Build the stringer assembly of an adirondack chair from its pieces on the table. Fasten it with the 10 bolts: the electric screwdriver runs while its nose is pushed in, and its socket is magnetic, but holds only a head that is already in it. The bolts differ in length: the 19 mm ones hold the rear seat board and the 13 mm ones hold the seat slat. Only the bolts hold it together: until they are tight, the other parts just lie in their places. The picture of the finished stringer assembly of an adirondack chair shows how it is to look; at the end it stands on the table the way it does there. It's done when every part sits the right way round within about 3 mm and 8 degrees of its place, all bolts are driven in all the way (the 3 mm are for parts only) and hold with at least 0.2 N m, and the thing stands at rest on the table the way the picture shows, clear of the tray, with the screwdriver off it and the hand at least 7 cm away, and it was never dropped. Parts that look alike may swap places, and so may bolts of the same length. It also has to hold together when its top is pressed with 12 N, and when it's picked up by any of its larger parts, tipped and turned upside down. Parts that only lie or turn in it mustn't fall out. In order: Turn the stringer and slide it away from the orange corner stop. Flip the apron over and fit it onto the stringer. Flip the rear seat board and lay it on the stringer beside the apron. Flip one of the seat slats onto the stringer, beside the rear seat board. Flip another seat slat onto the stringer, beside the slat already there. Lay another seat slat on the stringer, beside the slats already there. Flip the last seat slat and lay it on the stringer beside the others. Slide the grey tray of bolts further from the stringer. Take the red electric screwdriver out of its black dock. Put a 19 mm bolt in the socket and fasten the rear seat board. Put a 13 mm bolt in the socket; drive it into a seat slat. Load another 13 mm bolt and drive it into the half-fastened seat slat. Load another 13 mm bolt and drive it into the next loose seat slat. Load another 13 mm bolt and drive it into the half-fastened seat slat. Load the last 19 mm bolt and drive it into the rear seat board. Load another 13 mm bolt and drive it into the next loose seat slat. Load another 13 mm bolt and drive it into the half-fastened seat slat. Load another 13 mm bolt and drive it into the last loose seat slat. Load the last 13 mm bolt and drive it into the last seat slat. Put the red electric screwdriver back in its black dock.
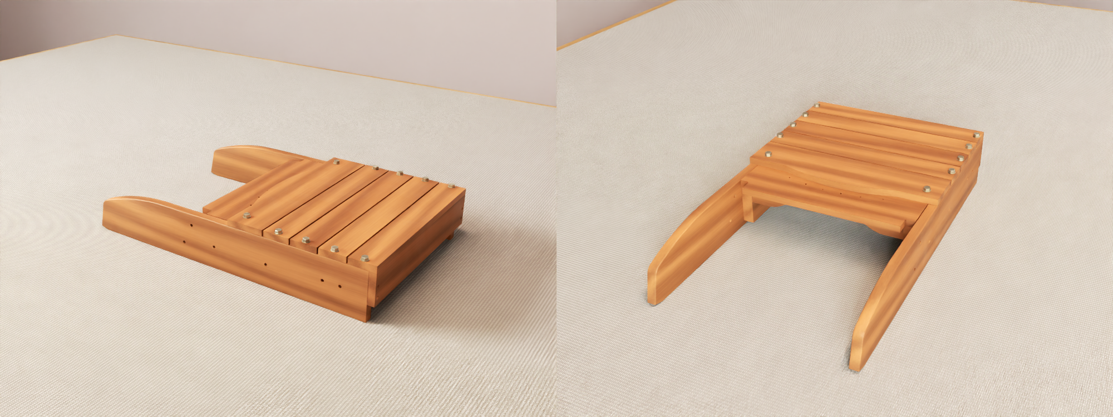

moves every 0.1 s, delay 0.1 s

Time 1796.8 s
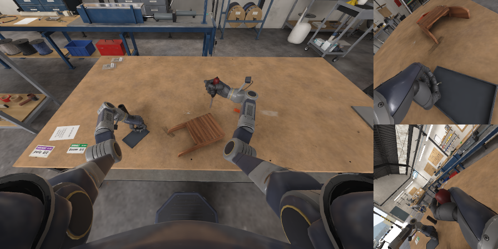C555 R520604379403498476476494597000t534565602i520539567m506538567r491533563l478531560e549613294 L423676357503599489405500470000t518459604i519447605m507457567r491460559l479460554e425610290 E500555

Lt500498500r499499498l500499498
Lm500499498r499499498
L500500498l500499499
Rr499509492 L501499498i500502500m500499499r500499499
L501496498m500499499r500498499
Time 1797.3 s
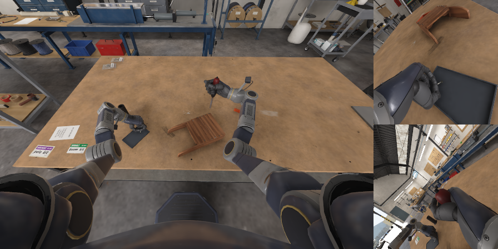C555 R520604379403498476476494597000t534565602i520539567m506538567r491533563l478531560e549613294 L423676357503599489405499470000t518458604i519447605m507456563r490458556l478459551e425610290 E500555

L500492498t500498499
L500490498t500497499i500503500
Rl500510489 L500492498
L501500499
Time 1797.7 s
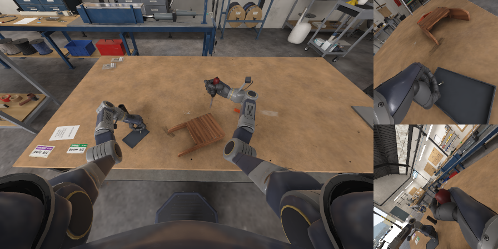C555 R520604379403498476476494597000t534565602i520539567m506538567r491533563l478531560e550613293 L423674357503599489405499470000t518459605i519448606m507455563r490457556l478458551e425611289 E500555

Lt501496498i501503499
hold
hold
L500499498t500495498
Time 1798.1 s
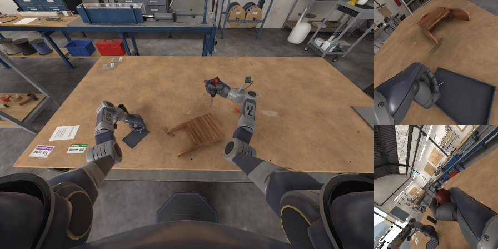C555 R520604379403498476476494597000t534565602i520539567m506538567r491533563l478532560e550613293 L423674357503599489405499470000t518459605i520448607m507455562r490457556l478458551e425611289 E500555

L500499498
L500497498
Rl499510488 L500494498i500504498
hold
hold
